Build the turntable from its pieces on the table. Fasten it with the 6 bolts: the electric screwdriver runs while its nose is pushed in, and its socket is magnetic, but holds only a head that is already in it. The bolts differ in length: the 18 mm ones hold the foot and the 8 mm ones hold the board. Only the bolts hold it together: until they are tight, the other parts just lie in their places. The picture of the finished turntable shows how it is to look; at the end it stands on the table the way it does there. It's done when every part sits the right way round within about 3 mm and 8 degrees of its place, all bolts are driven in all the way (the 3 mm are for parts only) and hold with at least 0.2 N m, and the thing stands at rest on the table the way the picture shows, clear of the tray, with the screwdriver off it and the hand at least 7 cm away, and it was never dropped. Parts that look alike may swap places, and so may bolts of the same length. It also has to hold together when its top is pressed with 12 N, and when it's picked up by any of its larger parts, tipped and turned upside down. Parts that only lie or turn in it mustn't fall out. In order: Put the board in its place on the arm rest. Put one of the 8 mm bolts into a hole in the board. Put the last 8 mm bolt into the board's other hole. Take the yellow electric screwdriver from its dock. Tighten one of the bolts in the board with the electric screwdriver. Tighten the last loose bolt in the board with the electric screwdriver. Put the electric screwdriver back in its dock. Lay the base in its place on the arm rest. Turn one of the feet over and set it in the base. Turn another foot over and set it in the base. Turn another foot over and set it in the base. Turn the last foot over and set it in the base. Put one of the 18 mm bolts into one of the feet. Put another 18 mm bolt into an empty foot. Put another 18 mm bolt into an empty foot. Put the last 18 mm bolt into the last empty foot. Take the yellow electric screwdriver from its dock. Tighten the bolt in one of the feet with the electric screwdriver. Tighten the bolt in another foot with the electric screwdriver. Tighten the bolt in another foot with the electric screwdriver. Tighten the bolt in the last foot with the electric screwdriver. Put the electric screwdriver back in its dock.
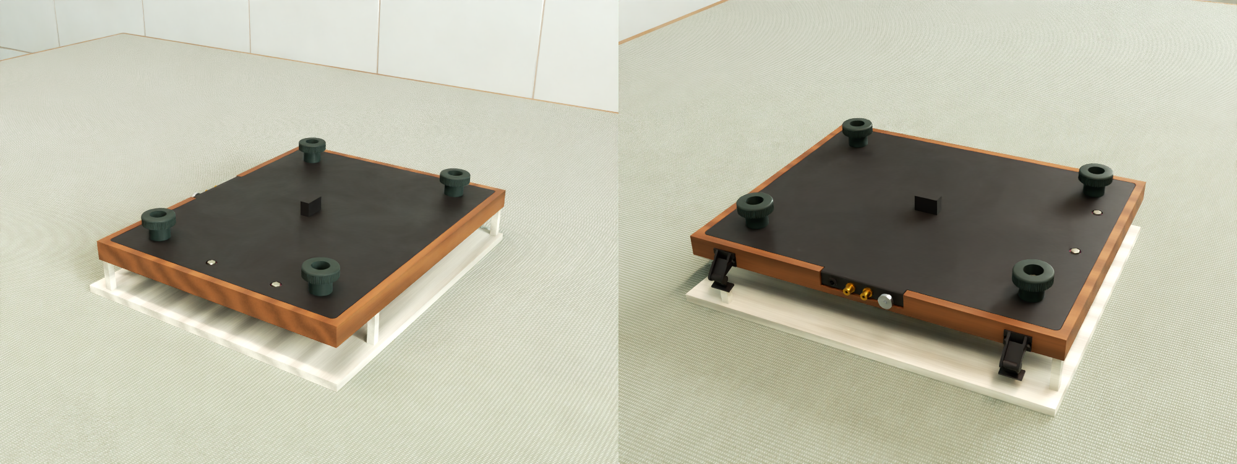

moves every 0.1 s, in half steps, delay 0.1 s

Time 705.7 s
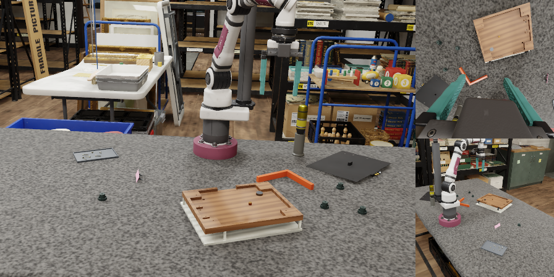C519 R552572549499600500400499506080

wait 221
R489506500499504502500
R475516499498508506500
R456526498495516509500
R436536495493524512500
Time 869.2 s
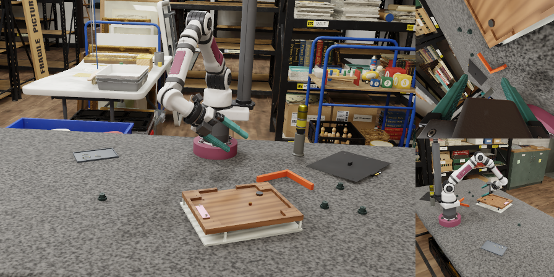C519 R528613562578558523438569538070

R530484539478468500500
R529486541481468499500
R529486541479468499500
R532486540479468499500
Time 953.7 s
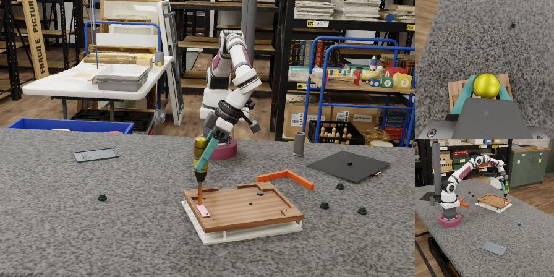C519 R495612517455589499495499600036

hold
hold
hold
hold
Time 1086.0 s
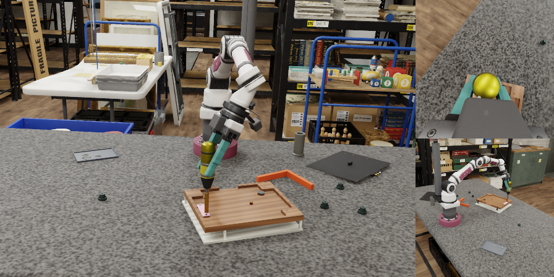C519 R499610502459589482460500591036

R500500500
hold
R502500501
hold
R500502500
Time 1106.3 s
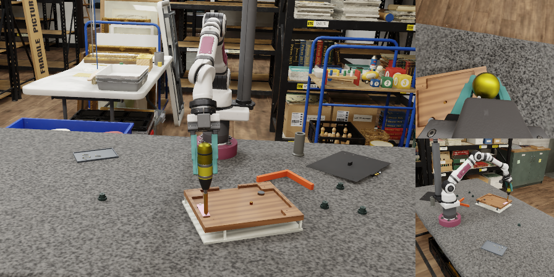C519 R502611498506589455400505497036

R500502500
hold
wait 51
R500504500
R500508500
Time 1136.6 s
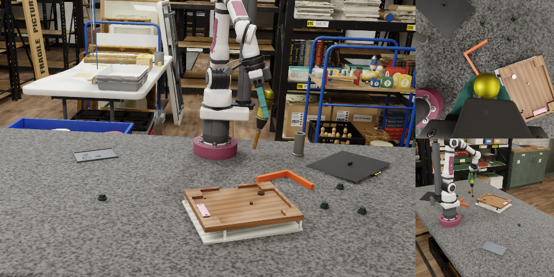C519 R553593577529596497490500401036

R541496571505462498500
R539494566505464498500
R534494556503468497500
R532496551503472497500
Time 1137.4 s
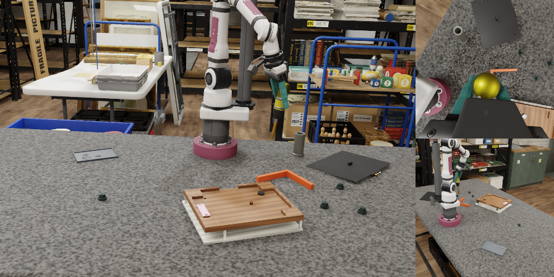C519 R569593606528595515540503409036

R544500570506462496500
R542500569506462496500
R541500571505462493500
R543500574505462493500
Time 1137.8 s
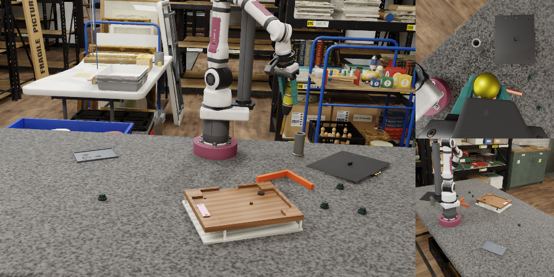C519 R578593621524594525564504424036

R541500571507464494500
R541500571507464494500
R542502569507462494500
R543504568507462492500
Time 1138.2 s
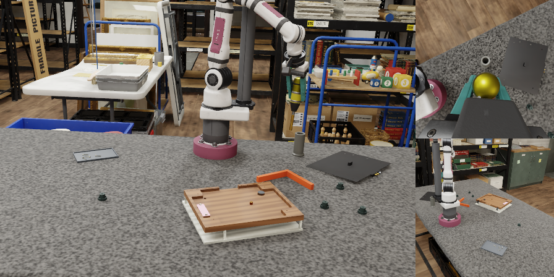C519 R587594638519592533583503444036

R540510564509466493500
R534522556507472492500
R521542536505484493500
R508562514
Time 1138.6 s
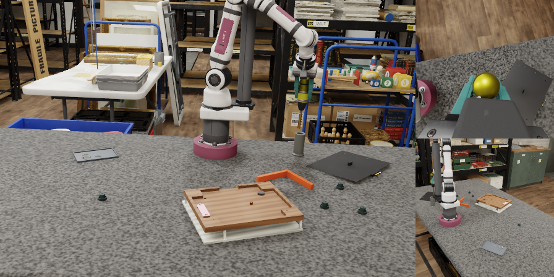C519 R595597652513590542595501467036

R502568501
R501566496
R501560498
R501546498
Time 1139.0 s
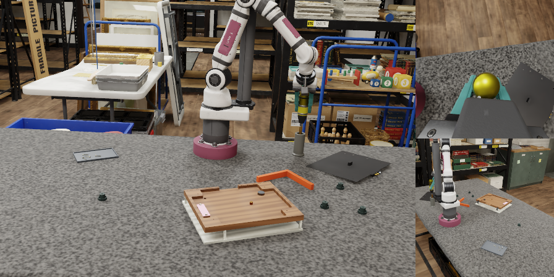C519 R596611653513589544595500470036

R499524497
R498506499
R500500500
hold
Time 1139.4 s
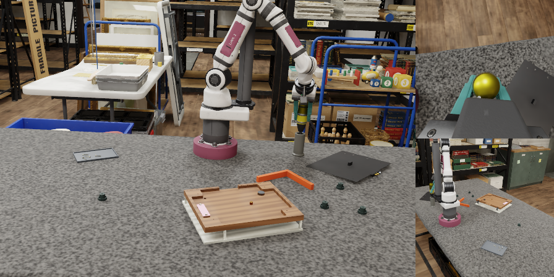C519 R596617653514589543595500470036

hold
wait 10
R500504500
R499512502
R499518502
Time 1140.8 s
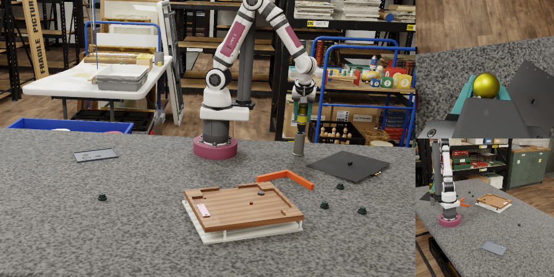C519 R596618653514589543595500470036

R498518499
R499512497
R500504500500500500520
R500500500
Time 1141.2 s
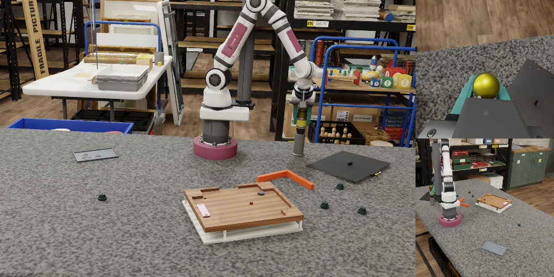C519 R596622653513589543595500470036

R500500500
hold
hold
R500488500
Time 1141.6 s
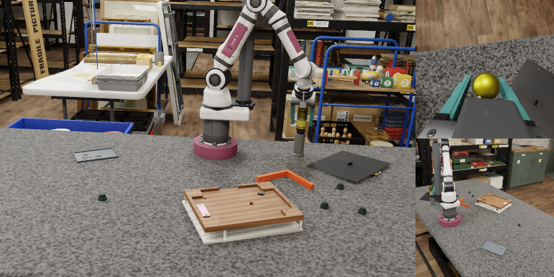C519 R596622653513589543595500470056

R501468498
R501448498
R498432499
R498422499
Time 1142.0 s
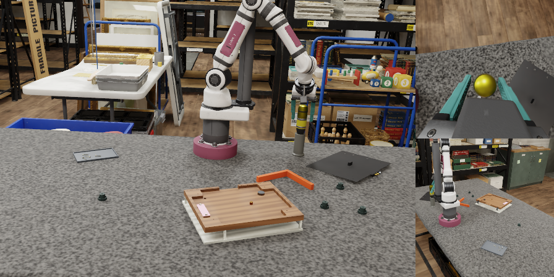C519 R596615653514589543595500469056

R500420500
R500432500
R500448500
R500470500
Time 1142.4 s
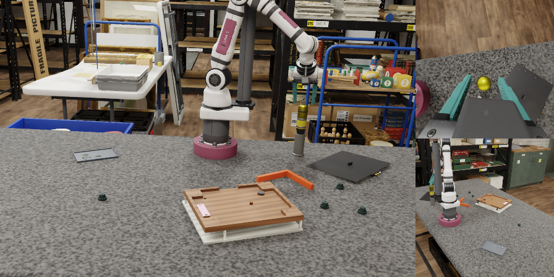C519 R596599653514589542595500469056

R499488502
hold
hold
hold
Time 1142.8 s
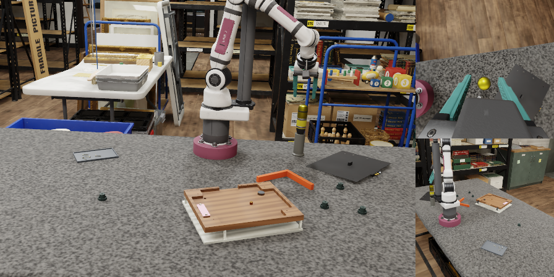C519 R595595653514589543595500469056

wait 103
R501500498
R508500490496498499500
R517500477493494497480
R533500457488490493500
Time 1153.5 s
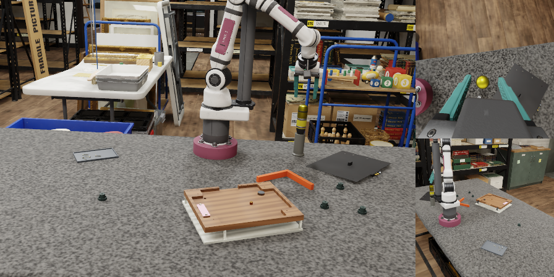C519 R597595652514590542596499471056

R548502437480486490500
R553504428476484489500
R556504427475482488500
R557508430475480488500
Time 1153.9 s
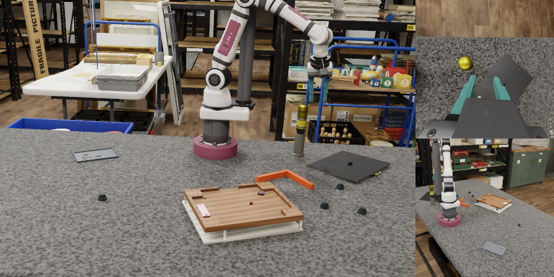C519 R606596638515594530598490482036

R555514433474478490500
R554520437473476492500
R550526442475476493500
R548532452476474495500
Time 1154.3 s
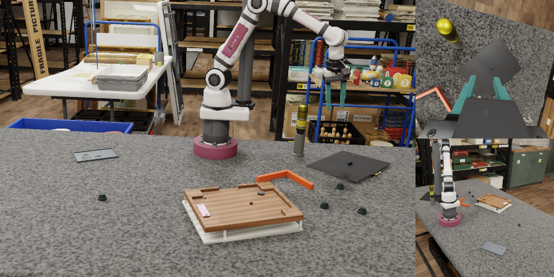C519 R618599624517597516598482503036

R545538461479472499500
R540540473481472499500
R534538485485476499500
R530544494487476501500
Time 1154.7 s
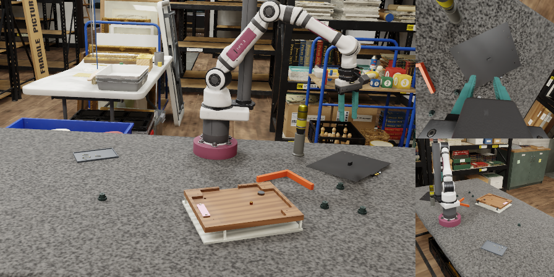C519 R627608617515599506596484525036

R532556501486472503500
R529564509488468504500
R523566517490468505500
R522570527491466507500
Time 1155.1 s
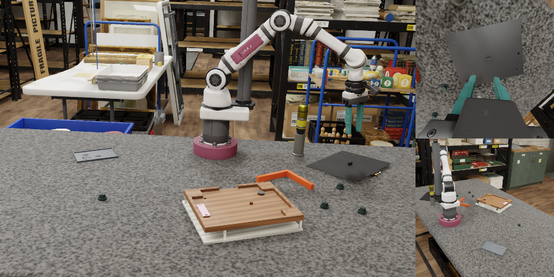C519 R632620618511599500588490546036

R523574535491466507500
R518572532493472506500
R510570525496478505500
R505560515499486502500
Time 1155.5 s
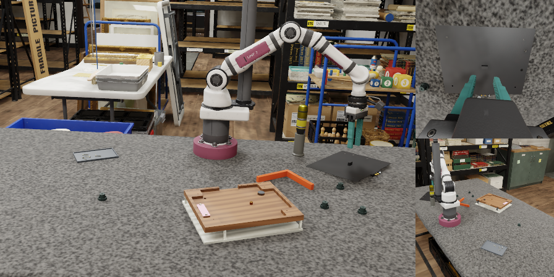C519 R636636624505600496576499565036

R502546505500494500500
R501528503
hold
hold
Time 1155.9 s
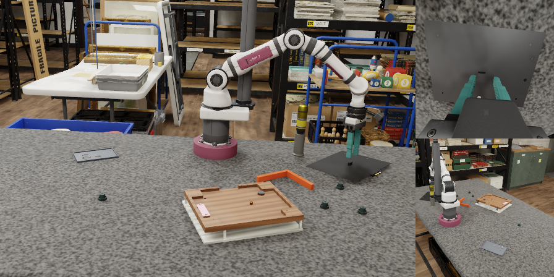C519 R636644625505600496573500568036

R500500500
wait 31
R501502498
R496512494
R495522492
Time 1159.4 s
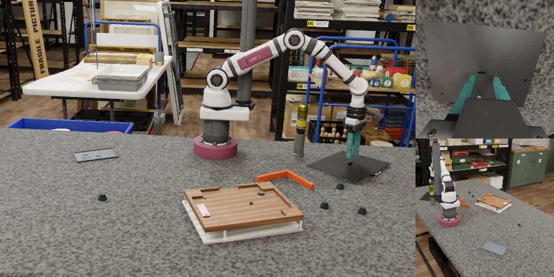C519 R636645625505600496573499568036

R497526492
R498524495500502500500
R498520499
R498516499
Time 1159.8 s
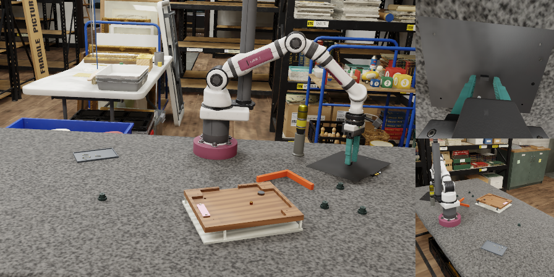C519 R635650623505600496574499568036

hold
R500502500
R500500500500500500464
hold
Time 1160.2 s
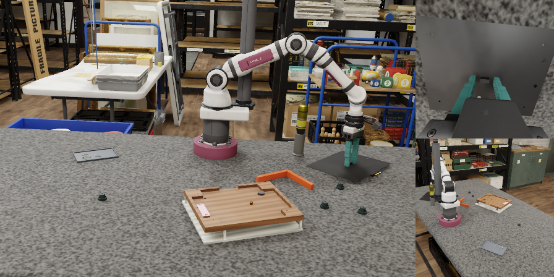C519 R635652624505600496574499568036

hold
hold
hold
hold
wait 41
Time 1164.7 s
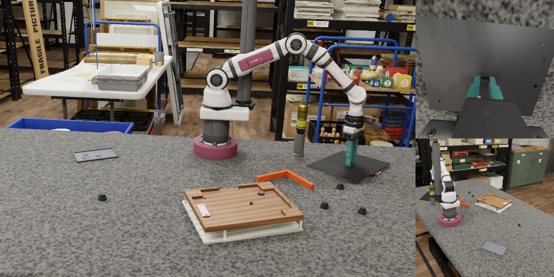C519 R635652623505600496574499568017

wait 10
R500498500
R500484500
R500466500
R493450495500508500500
R483444487500516500500
R473454475502526501500
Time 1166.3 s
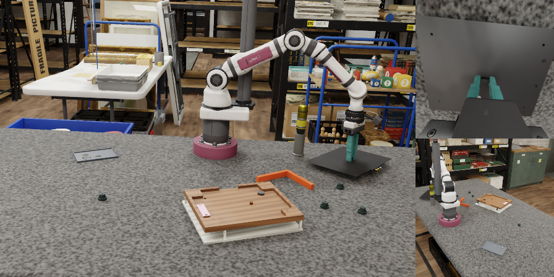C519 R635645623505600496575499566017

R465472468502532501500
R462482466502536501500
R459484467502538501500
R461486468500538500500
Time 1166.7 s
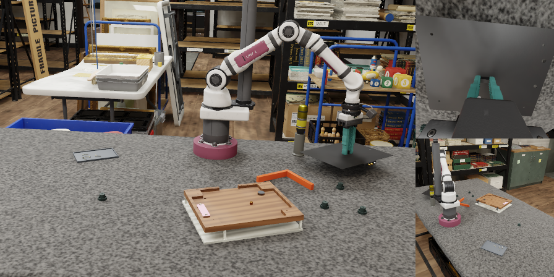C519 R628638617505600496588498547017

R462490464500536500500
R462490464501536503500
R462490464502536501500
R460490465500536500500
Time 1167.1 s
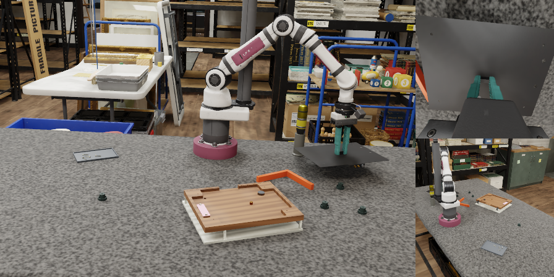C519 R620636610504600496598497520017

R458490465500538500500
R458490465502538501500
R462490466502536501500
R462492466501536503500
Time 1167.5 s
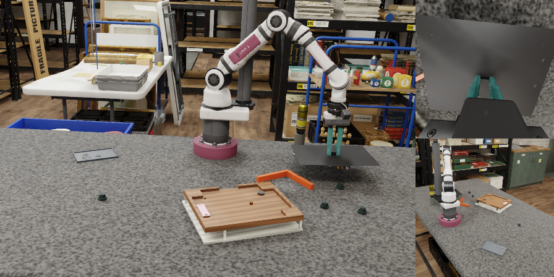C519 R612634602504600496600496492017

R462490466501536503500
R462490466500536500500
R459492467500536500500
R461492468502536501500
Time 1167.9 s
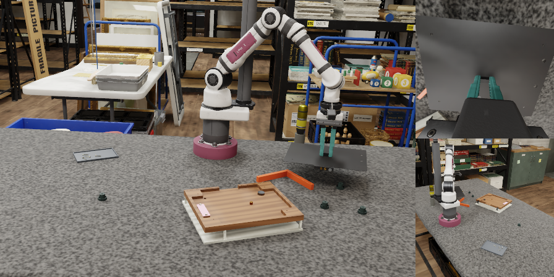C519 R604632594503600497593496464017

R462492466502536501500
R462492466500536500500
R462492466499536502500
R464492465501536503500
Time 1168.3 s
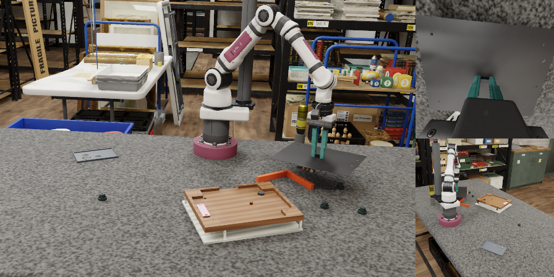C519 R596631586502600497580496440017

R466492466502538501500
R464494465500536500500
R460494465500536500500
R460494465500536500500
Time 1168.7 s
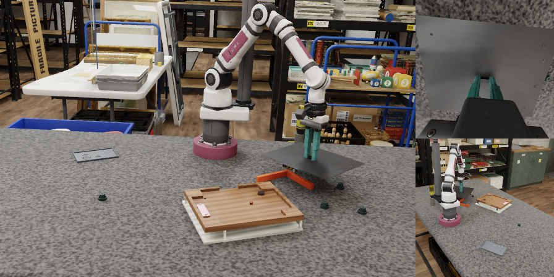C519 R588630578501600498560497420017

R462494466499536502500
R460494465501536503500
R460496465502536501500
R460496464500536500500
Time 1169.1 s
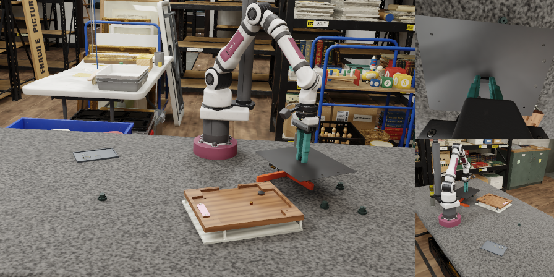C519 R580629570500600498535498406017

R462494464500536500500
R465496468500534500500
R468498473499532502500
R466498472499532502500
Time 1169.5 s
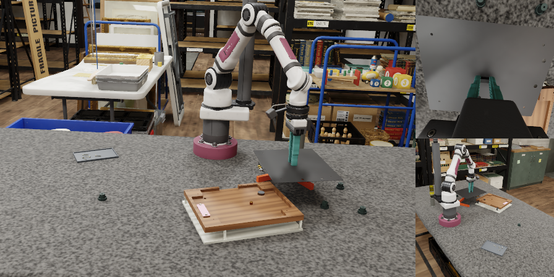C519 R571628561501600499508499400017

R463498469500534500500
R462498466502536501500
R462498466501536503500
R462498464499536502500
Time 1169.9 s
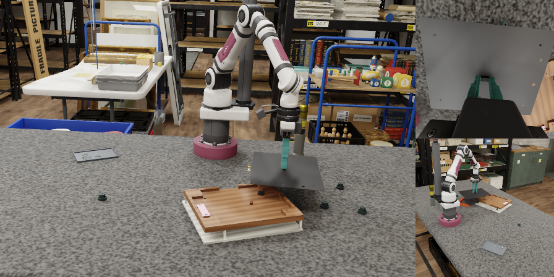C519 R563628554500600500482500402017

R462498466500536500500
R461498468500536500500
R463498469499536502500
R461500468499536502500
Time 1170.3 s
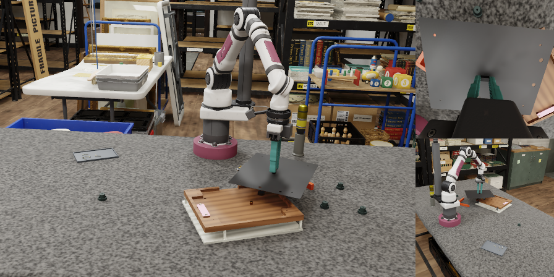C519 R554628546500600500455500411017

R460500465500536500500
R460500465500536500500
R462500466499536502500
R462500466499536502500
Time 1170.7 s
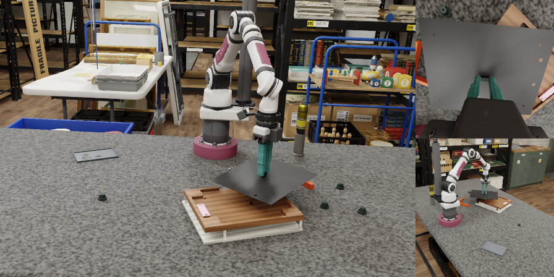C519 R545628538500600501432501427017

R462502466500536500500
R462502466500536500500
R462502466499536502500
R462504466499536502500
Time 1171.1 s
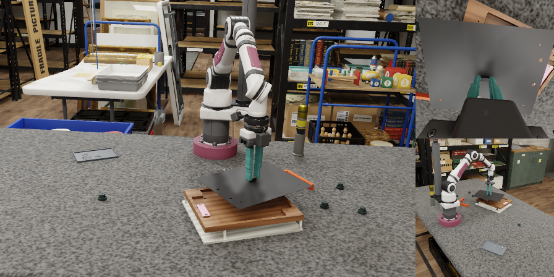C519 R536629531500600502414501449017

R462508466499534502500
R472522477500524500500
R490536488498512499500
R498536495
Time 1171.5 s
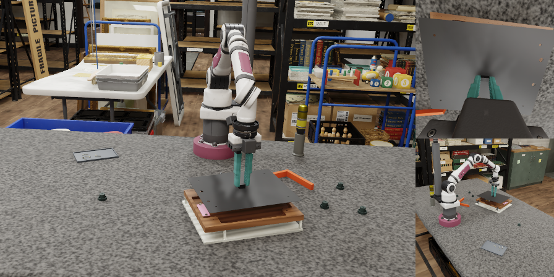C519 R528632524500600502404500471017

R500528500
R501520503
R499516502
R500508500
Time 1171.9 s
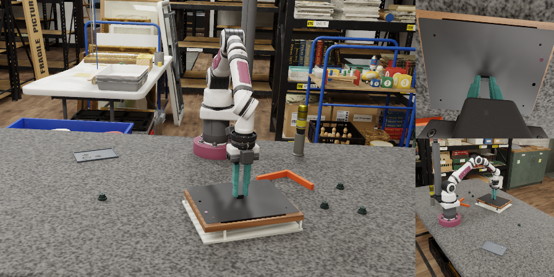C519 R528639523500600501404500473017

hold
hold
hold
hold
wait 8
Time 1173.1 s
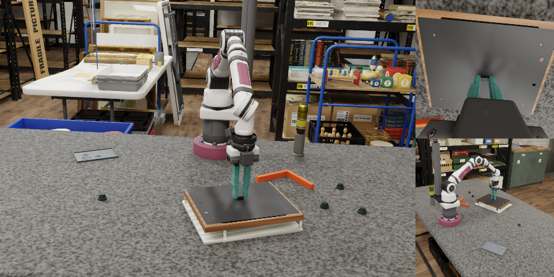C519 R528639523500600501404500473017

hold
hold
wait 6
R501504496
R502504494
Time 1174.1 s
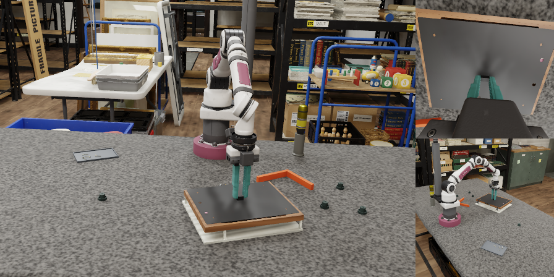C519 R528639523500600501404500473017

R502504494
R502504494
hold
hold
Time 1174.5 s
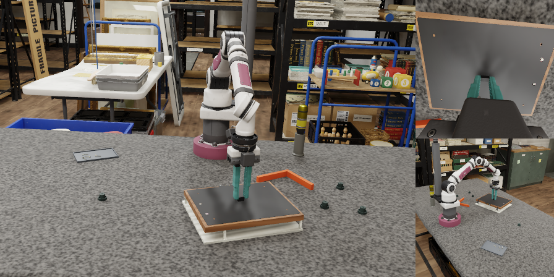C519 R528639522500600501404500472017

R501504498
R501504496501502498500
hold
R499504497
hold
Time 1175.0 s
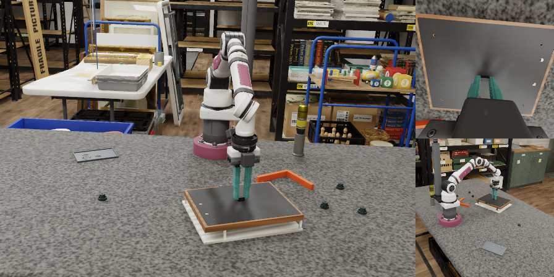C519 R528639522500600502404501473017

hold
R499504497
hold
R498504499
R499504502
hold
